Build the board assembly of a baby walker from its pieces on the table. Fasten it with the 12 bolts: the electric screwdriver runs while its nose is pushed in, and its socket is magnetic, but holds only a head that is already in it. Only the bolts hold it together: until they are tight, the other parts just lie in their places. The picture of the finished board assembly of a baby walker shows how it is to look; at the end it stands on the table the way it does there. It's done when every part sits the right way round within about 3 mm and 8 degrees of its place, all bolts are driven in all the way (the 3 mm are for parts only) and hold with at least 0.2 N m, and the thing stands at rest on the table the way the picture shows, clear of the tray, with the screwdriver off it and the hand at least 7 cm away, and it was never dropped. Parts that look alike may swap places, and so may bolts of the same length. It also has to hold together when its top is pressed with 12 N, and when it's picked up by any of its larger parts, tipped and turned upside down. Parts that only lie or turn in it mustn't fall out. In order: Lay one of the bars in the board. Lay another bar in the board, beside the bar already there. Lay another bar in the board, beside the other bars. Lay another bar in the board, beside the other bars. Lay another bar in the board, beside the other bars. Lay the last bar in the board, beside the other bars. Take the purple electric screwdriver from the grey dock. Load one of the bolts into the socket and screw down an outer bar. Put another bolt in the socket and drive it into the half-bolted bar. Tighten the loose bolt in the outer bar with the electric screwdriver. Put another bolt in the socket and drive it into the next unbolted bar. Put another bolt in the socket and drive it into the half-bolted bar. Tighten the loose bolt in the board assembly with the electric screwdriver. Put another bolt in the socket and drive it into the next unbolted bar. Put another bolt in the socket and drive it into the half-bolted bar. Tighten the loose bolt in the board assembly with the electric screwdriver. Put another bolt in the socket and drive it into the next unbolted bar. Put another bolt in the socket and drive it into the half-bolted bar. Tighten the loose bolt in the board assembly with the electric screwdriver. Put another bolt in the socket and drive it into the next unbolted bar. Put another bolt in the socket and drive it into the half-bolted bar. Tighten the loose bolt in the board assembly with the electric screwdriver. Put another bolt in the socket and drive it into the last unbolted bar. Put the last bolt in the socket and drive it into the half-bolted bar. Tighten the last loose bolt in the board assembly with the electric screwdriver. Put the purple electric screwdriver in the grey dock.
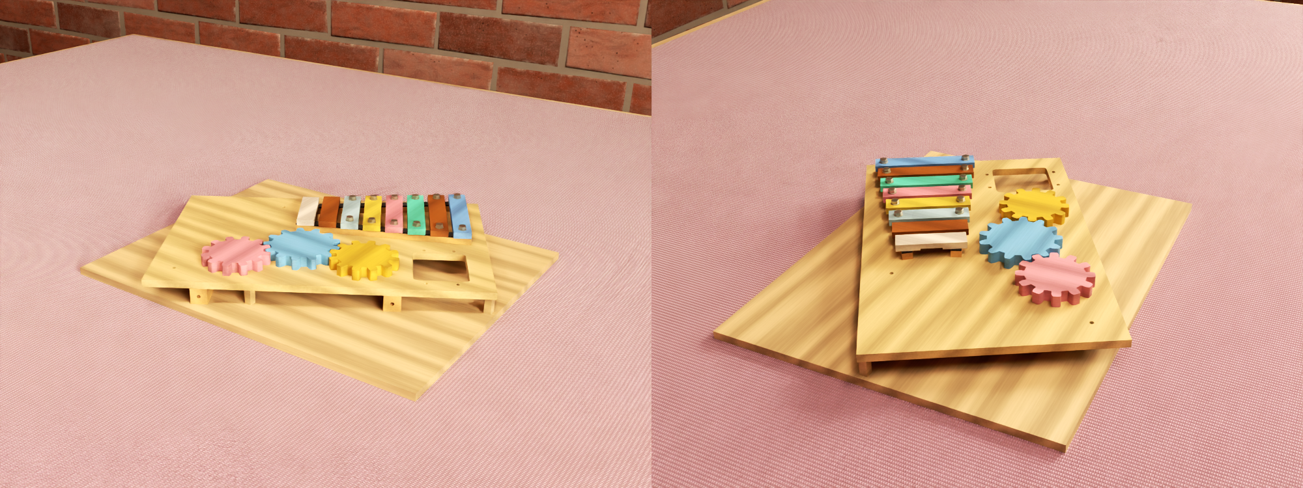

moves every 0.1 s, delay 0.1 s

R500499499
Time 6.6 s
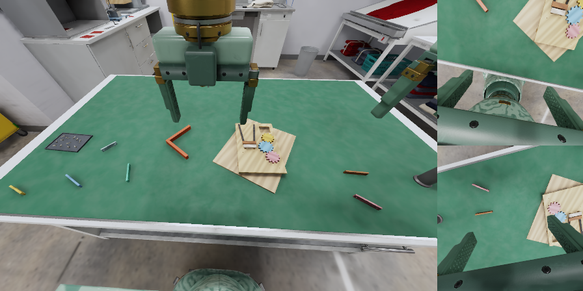C549 R592545306500600500400500505110e630513249 L496543302500600501600500495110e425495293 E503550

L500499499
L500499499
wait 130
E511500
E536499
E569498
E600497
E622496
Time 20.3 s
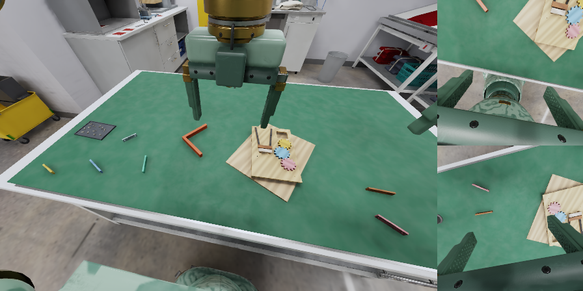C549 R608545282500600500404500529110e631513217 L514544300500600500596500471110e442495309 E517549

E631496
E623496
E602496
E568497
hold
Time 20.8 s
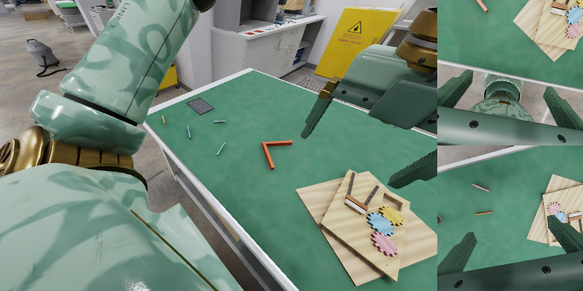C548 R618545210500600500438500579110e600513144 L552544280501600500561500421110e498496328 E552548

hold
hold
hold
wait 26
E499501
E486501
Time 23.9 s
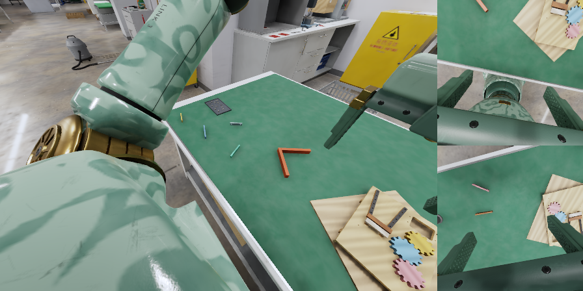C548 R617545204500600500442500582110e595513139 L554544277501600500557500418110e503496328 E555548

E459502
E425502
E394503
E373504
E365504
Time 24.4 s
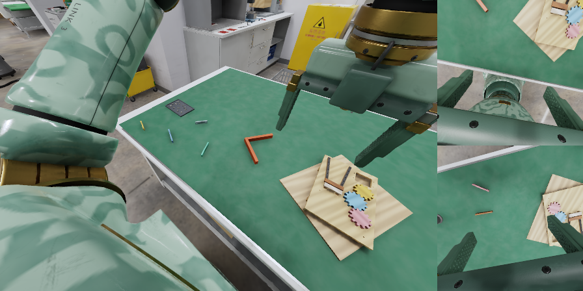C548 R618545253500600500414500552110e624513185 L531544295501600500585500448110e464496321 E531549

E373504
E394503
E428502
hold
hold
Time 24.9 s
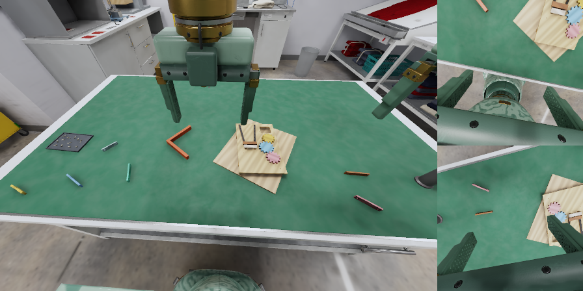C549 R591545308500600500400500503110e630513251 L495544302500600501600500496110e423495291 E502550

hold
hold
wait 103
L501500498499500499500
L504502496497498496500
L508504494494496492500e495510505
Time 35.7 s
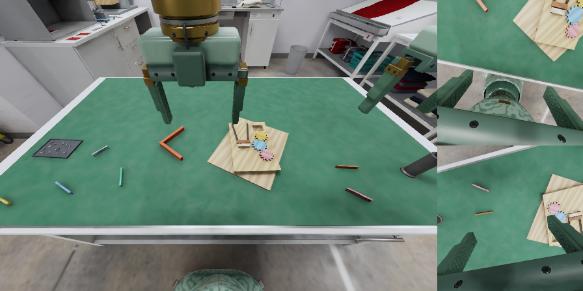C549 R588545311500600500400500500110e629513256 L493544301502600499600498500110e421497290 E500550

L513504490491495489500
L518503486487492485500e490520508
R500500500 L521501483483489482500
L524496481478486479500e484532509
L525489481473482476500
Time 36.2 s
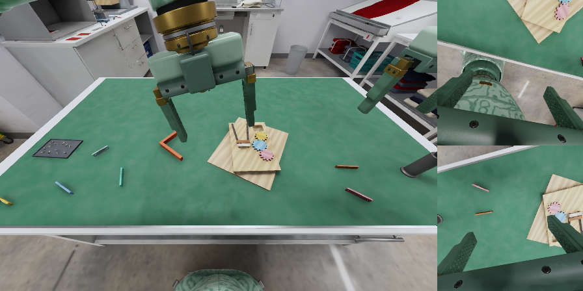C549 R589545311500600500400500500110e629513256 L501545295525595481596477515110e417505293 E500550

L525479483467478475500e479543506
L522470489461476475500
L517461499454474475500e477549499
L508455512448472476500
L497452527441472478500
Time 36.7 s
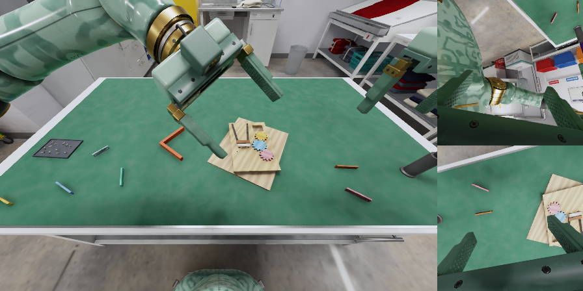C549 R588545311500600500400500500110e629513256 L514530290579540454558474577110e403533295 E500550

L484455543436473478500
L471464558432474479500
L459478570430477479500
L448497576429479477500
L439517578429480476500
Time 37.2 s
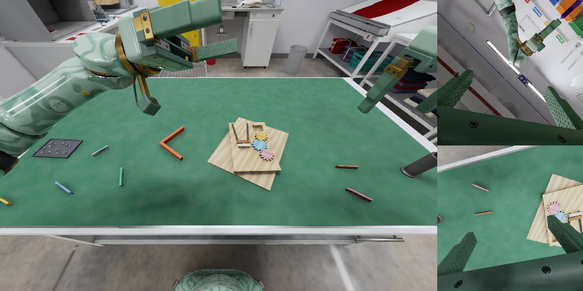C549 R589545311500600500400500500110e629513256 L502512315595472491524558578110e392553285 E500550

L433537573430482476500
L431553562433483475500
L432566548437482475500e483524461
L434575535441481476500
L439576520447481478500
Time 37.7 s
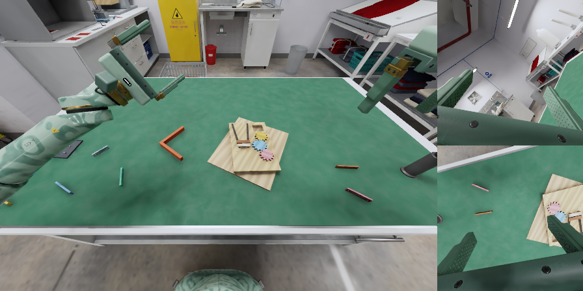C549 R588545311500600500400500500110e629513256 L463538352565477572556579475110e378571260 E500550

L446575506452482480500
L452570495457482483500e489502471
L459564488463483486500
L467555483469485489500e492497480
L473544482474487491500
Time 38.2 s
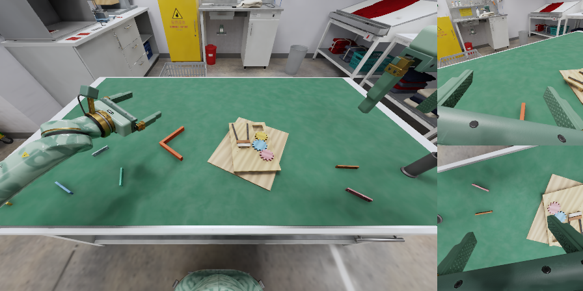C549 R589545311500600500400500500110e629513256 L438573353541523588585526454110e373571247 E500550

L479534483479489493500e495496488
L486524486485492496500
L492515490490495498500
L496506496
L498501499
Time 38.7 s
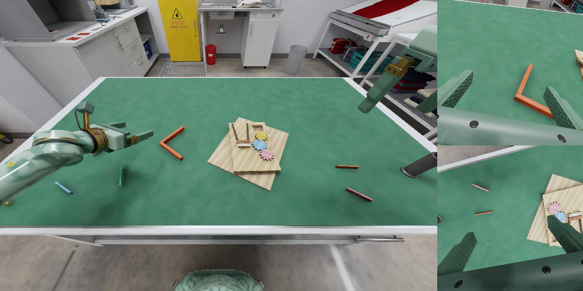C549 R589545311500600500400500500110e629513256 L428590345530549582594501466110e370569241 E500550

hold
hold
hold
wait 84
R496497506503495500500
R491494518507488501500
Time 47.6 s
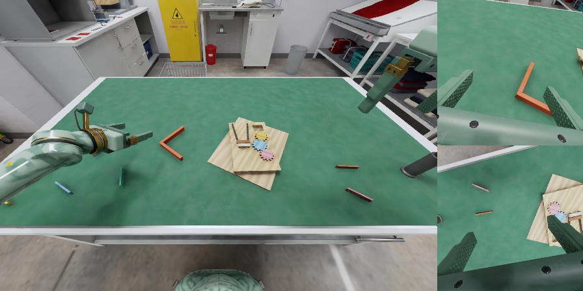C549 R588545311500600500400500499110e629513256 L428590345529550582594501466110e370568241 E500550

R485493531512481502500
R480493541517474504500
R478498545518471506500
R477506544518471507500
R480510537516475508500
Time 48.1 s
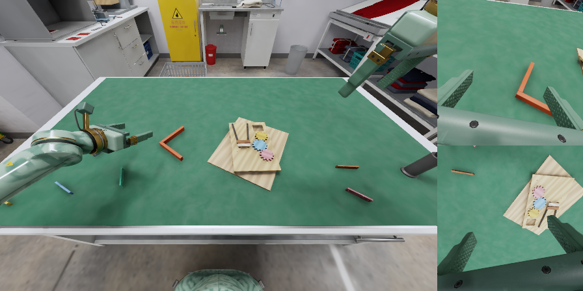C549 R580542328490597521408499461110e626517264 L428590345529550582594501466110e370568241 E500550

R485509528512481507500
R491505517507489504500
R496502507504495502500
R499500501502499501500
hold
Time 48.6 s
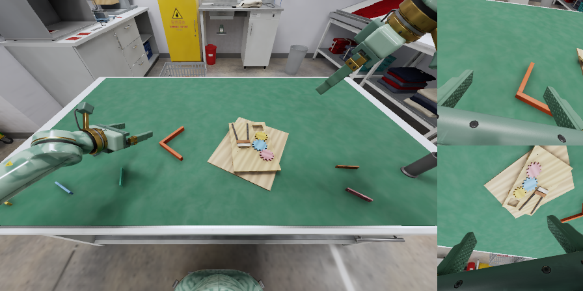C549 R573546342473591532424500435110e625525269 L428590345529550582594501466110e370568241 E500550

hold
hold
hold
B500501500
B500506500
B500514500
